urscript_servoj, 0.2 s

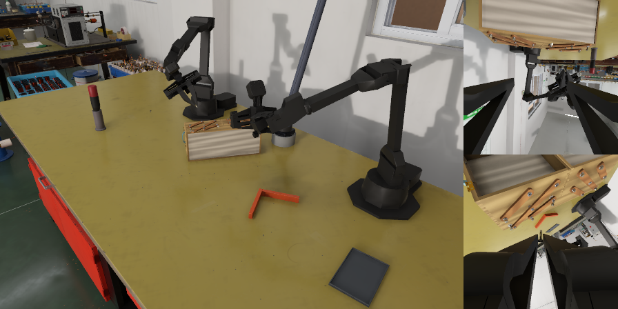R joints 26 -10 123 64 55 -62, 322 -178 204, 4 83 -56, -82 35 46, 6. L joints 38 10 107 83 65 -112, 299 51 223, -29 -91 -28, 95 -31 0, 66. Camera 1002 781 664, -58 -64 -50, -74 67 1
servoj([0.4491, -0.1757, 2.1444, 1.1090, 0.9530, -1.0816]) # right
rq_move(231) # right
servoj([0.6623, 0.1697, 1.8607, 1.4549, 1.1361, -1.9597]) # left
rq_move(0) # left

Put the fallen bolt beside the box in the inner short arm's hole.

servoj([0.5359, -0.1902, 2.2208, 1.2740, 0.8434, -1.4095]) # right
rq_move(253) # right
